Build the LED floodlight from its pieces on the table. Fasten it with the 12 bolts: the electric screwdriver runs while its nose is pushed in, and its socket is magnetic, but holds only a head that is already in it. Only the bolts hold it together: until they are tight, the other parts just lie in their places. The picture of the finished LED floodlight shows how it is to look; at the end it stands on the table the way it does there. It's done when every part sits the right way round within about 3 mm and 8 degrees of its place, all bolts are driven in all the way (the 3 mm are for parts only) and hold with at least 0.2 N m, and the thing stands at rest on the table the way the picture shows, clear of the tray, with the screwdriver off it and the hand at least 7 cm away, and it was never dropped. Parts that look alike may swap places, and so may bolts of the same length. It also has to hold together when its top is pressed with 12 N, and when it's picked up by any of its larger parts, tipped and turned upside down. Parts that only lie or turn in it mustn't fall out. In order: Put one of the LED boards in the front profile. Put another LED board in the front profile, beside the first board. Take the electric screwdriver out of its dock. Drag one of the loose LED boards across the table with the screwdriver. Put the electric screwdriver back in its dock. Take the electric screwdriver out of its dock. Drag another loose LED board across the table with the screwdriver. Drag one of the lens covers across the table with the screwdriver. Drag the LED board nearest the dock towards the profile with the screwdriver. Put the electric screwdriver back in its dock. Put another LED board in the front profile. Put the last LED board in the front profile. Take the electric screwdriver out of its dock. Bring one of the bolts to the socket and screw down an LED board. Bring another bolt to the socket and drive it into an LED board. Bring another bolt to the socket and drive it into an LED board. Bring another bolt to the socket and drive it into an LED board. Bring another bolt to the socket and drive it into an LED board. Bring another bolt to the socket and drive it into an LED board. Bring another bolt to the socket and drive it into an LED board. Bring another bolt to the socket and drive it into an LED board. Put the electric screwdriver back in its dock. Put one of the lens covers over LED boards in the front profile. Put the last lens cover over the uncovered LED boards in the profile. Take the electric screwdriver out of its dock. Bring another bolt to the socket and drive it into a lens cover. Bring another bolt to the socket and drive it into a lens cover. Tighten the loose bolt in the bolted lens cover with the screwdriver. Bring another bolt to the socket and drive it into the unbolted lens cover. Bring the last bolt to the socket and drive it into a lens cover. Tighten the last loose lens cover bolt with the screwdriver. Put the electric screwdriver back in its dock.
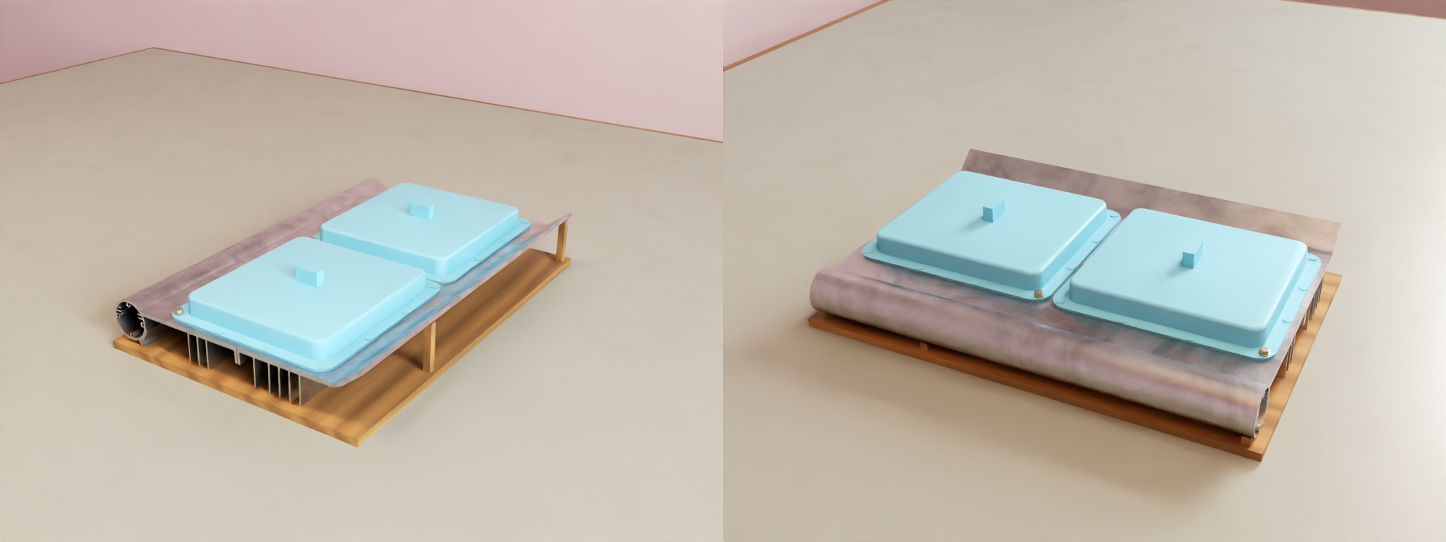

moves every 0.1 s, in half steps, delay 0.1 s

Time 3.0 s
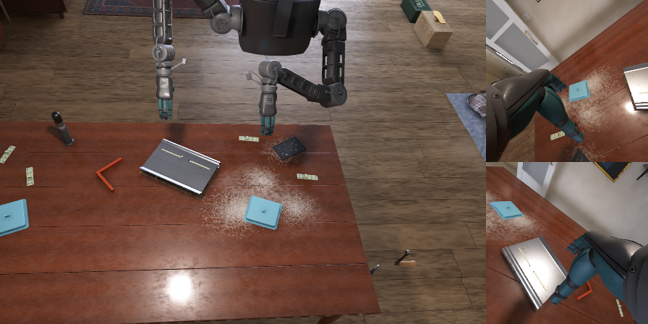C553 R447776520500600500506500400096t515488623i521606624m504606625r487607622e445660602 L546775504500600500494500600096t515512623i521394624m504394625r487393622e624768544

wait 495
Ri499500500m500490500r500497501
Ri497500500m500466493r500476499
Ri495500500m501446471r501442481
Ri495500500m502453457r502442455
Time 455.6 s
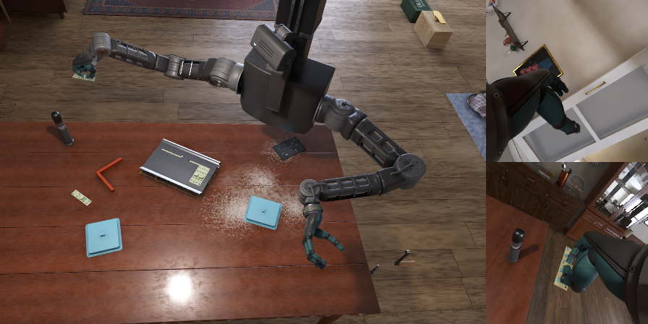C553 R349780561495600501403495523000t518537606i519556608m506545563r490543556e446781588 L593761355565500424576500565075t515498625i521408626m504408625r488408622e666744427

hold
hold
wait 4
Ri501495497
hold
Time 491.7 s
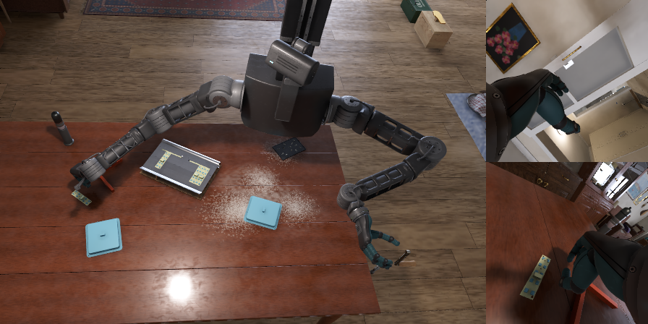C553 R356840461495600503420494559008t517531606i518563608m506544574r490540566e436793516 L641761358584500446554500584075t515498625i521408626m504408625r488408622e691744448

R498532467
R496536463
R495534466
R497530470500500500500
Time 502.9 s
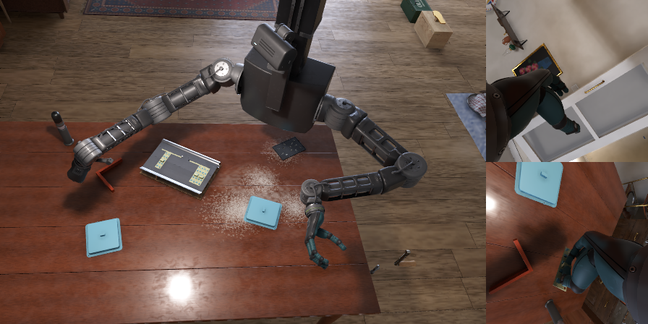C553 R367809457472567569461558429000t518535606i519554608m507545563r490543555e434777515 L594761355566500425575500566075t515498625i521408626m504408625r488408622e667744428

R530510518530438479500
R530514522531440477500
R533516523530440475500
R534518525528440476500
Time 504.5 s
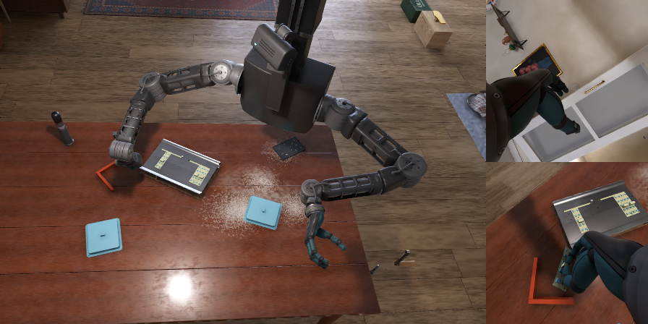C553 R401828481443581513577547544000t518535606i519554608m507545563r490543555e427773547 L594761355566500425575500566075t515498625i521408626m504408625r488408622e667744428

R565504553514450449500
R569504556511454449500
R569508556509458450500
R563524550507462453500
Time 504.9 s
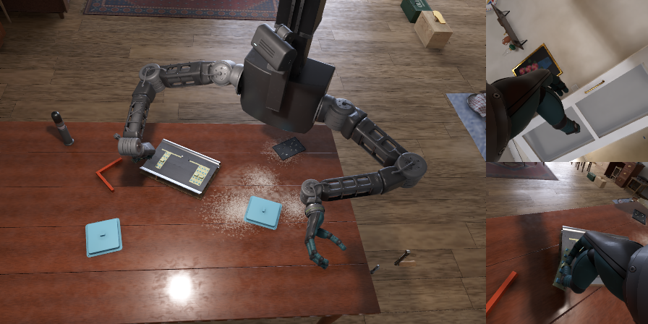C553 R419831494477597505562511578000t518535606i519554608m507545563r490543555e426766557 L594761355566500425575500566075t515498625i521408626m504408625r488408622e667744428

R554546541505468459500
R539556529503478469500t500505498
R518552513
R504536503
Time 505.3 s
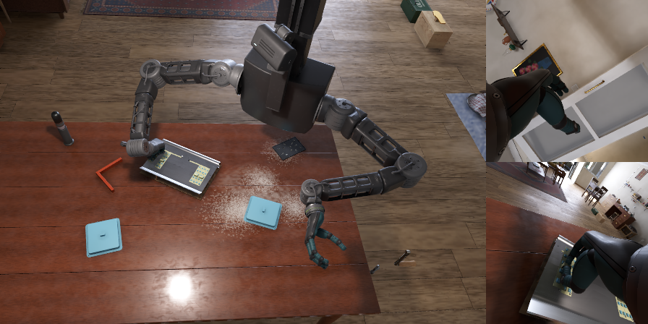C553 R430840502502600506545494589000t518535606i519554608m507545563r490543555e427768558 L594761355566500425575500566075t515498625i521408626m504408625r488408622e667744428

R500516500
hold
hold
hold
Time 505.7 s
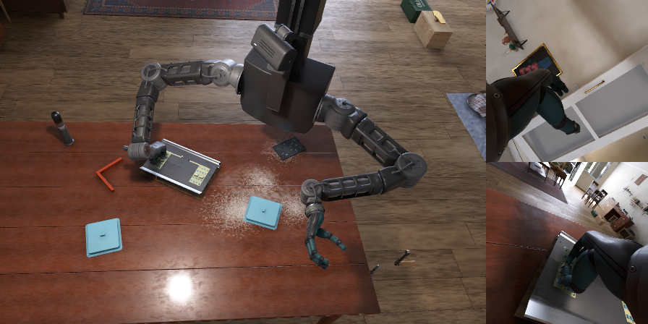C553 R430844502502600506545494589000t518535606i519554608m507545563r490543555e427769558 L594761355566500425575500566075t515498625i521408626m504408625r488408622e667744428

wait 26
Rt501505498
hold
hold
Ri501496498
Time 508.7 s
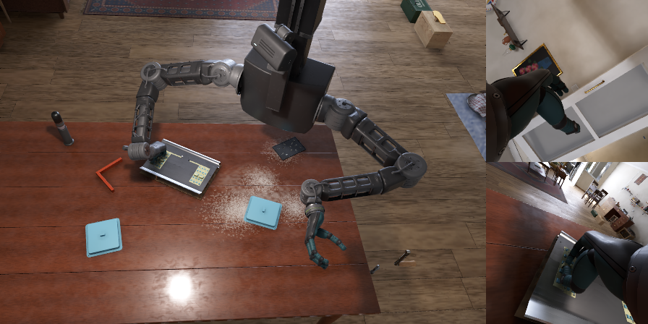C553 R430844502502600506545494589000t518535606i519554608m507545563r490543555e427769558 L594761355566500425575500566075t515498625i521408626m504408625r488408622e667744428

R500504500502500499500
R500512500504498498500
R500514500504498500500
R500512500
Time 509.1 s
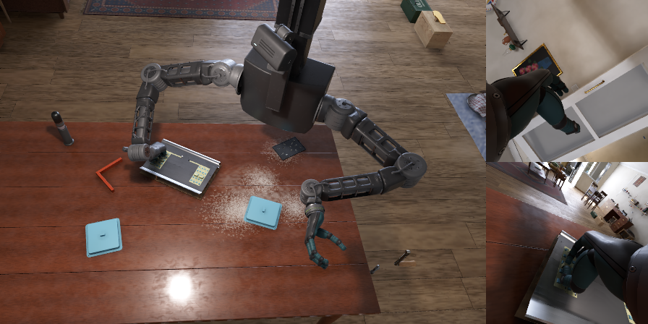C553 R430845502503600507545492589000t518535606i520554608m507545563r490543555e428770557 L594761355566500425575500566075t515498625i521408626m504408625r488408622e667744428

R501506502
R501504502
R501506502
hold
R503504501t501504498
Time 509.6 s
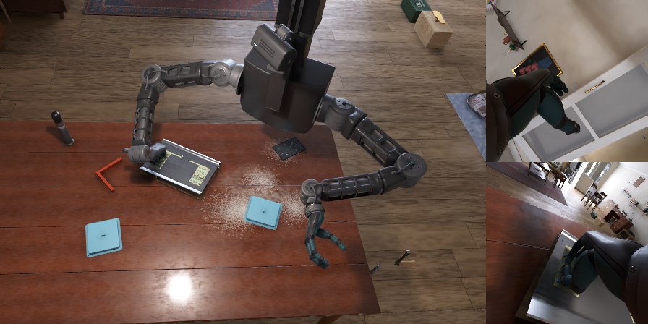C553 R430846502502600508545492589000t518535606i520554608m507545563r490543555e428772557 L594761355566500425575500566075t515498625i521408626m504408625r488408622e667744428

hold
Ri500495497
R502504504
Ri500496498
R500504504
hold
R499504503
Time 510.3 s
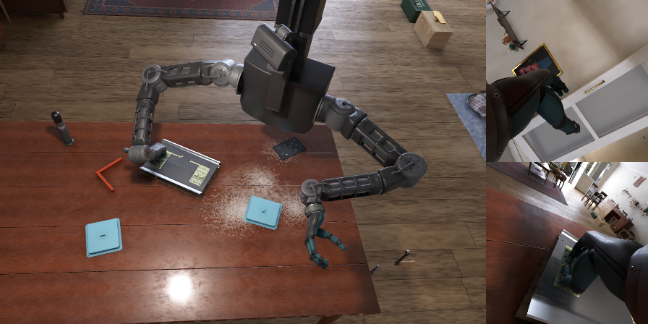C553 R430846502502600508545492589000t518535606i519554608m507545563r490543555e428771557 L594761355566500425575500566075t515498625i521408626m504408625r488408622e667744428

R499506503
R498506501
Rt501504499
R500506500
hold
R501504502
R502504504
hold
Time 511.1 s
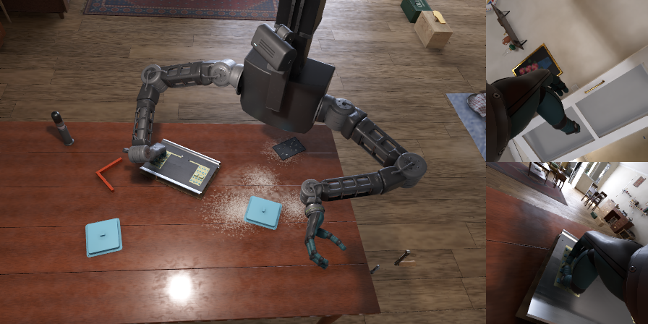C553 R430846502502600508545492589000t518535606i519554608m507545563r490543555e428772557 L594761355566500425575500566075t515498625i521408626m504408625r488408622e667744428

hold
hold
hold
hold
hold
hold
hold
hold
hold
hold
hold
Ri501495497
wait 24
R501504502t500502500i500497499
Rt500501500i500499500
Rt500498500i500502500
Rt500495501i499504500
Rt500495500i499505500
hold
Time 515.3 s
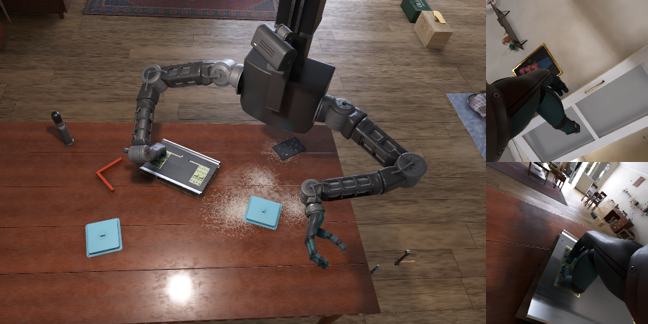C553 R430846502502600508545492589003t517533605i519557607m507545563r490543555e428772557 L594761355566500425575500566075t515498625i521408626m504408625r488408622e667744428

Rt501496501
Ri500502500
R503492501t500495502i499505500m500499505r500498504
R504474500t500495503i500504500m500500506r500497506
R514458501t500500501i500502500m500500506r500498507
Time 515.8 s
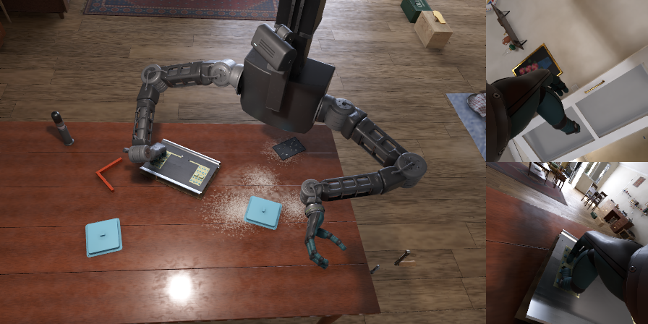C553 R431845502502600508545492589010t518528606i518562607m507544566r490541558e428770557 L594761355566500425575500566075t515498625i521408626m504408625r488408622e667744428

R533456502t500504500m500500506r500499506
R547462502m500499505r500500504
R548468501
R535476502
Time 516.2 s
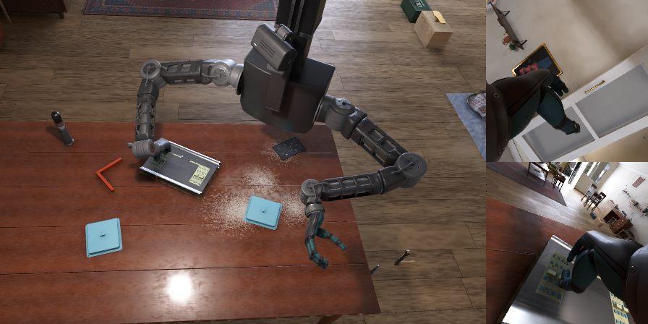C553 R438836503502600508545492589008t518530606i518563607m507543573r490540565e427767559 L594761355566500425575500566075t515498625i521408626m504408625r488408622e667744428

R517488502r500500501
hold
hold
hold
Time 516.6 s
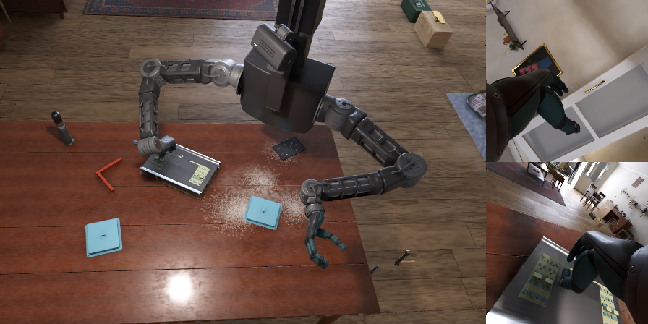C553 R441834503502600508545492589007t518531606i518563607m507543574r490540566e427766560 L594761355566500425575500566075t515498625i521408626m504408625r488408622e667744428

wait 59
R500498500
R500484500
R501468497
R508464482e497498486
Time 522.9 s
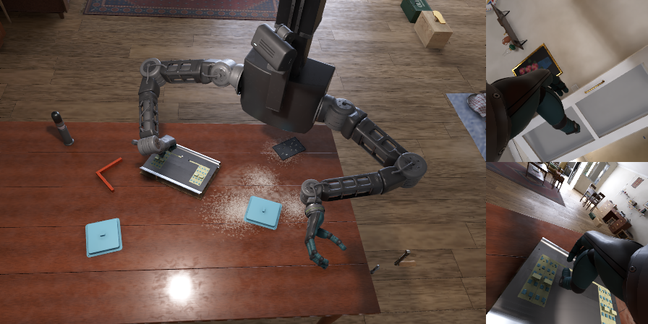C553 R442832503502600508545492589007t518531606i518563607m507543574r490540566e427766560 L594761355566500425575500566075t515498625i521408626m504408625r488408622e667744428

R519470460e494504464
R529482441e494510442
R535492431e497514431
R533498439e500514436
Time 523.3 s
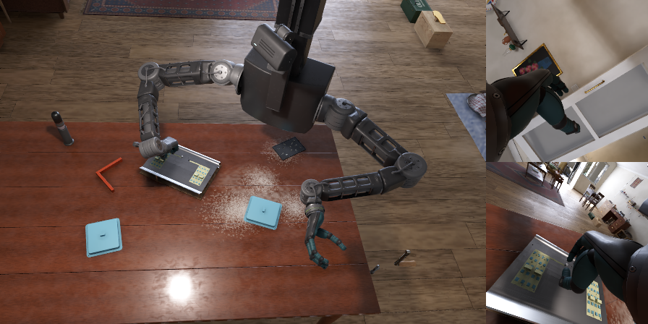C553 R446826494502600508545492589007t518531606i518563607m507543574r490540566e426766553 L594761355566500425575500566075t515498625i521408626m504408625r488408622e667744428

R527500453
R516500475
hold
hold
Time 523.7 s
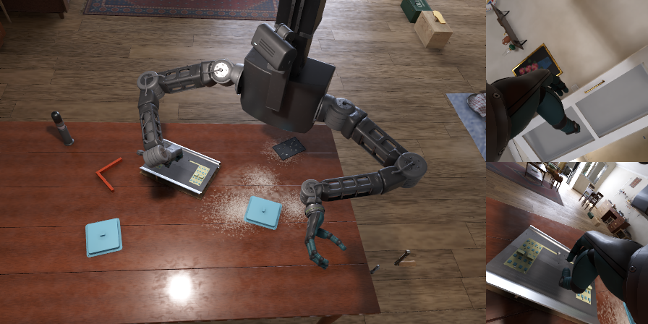C553 R451826485502600508545492589007t518531606i518563607m507543574r490540566e426769543 L594761355566500425575500566075t515498625i521408626m504408625r488408622e667744428

hold
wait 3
B500500499
B500500495
B499500490
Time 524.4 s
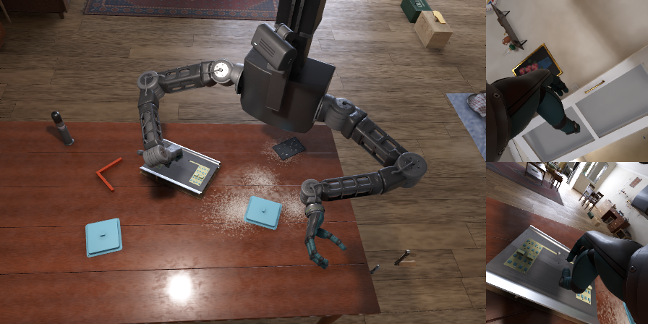C553 R451826486502600508545492589007t518531606i518563607m507543574r490540566e426769544 L594761355565500424576500565075t515498625i521408626m504408625r488408622e667744427

B499499484
B498499478
B498499473
B498499468
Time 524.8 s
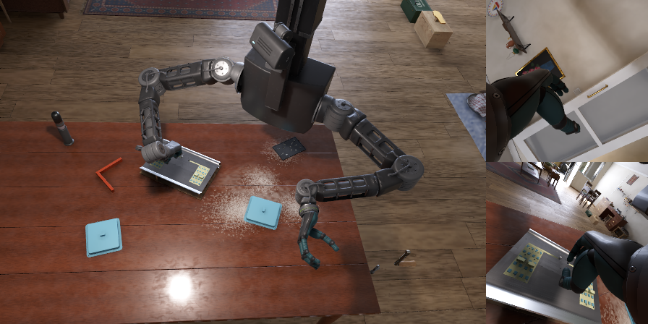C553 R449826492503600508550492586007t518531606i518563607m507543574r490540566e427769553 L584761354561500421579500561075t515498625i521408626m504408625r488408622e660744422

B497499463
B497498457
B496497452
B496497448
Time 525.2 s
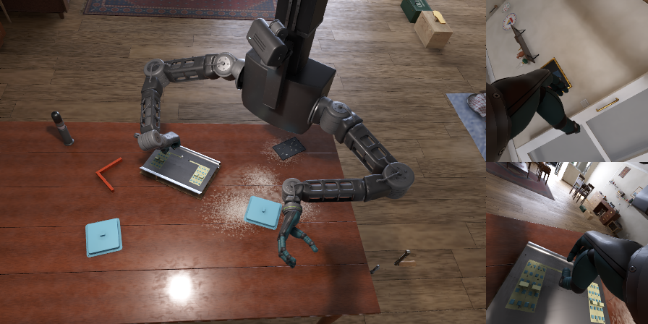C553 R446826508504600507559492580007t518531606i518563607m507543574r490540566e432769571 L564761354552500414586500552075t515498625i521408626m504408625r488408622e646744412

B496496444
B495496440
B494495436
B495494432
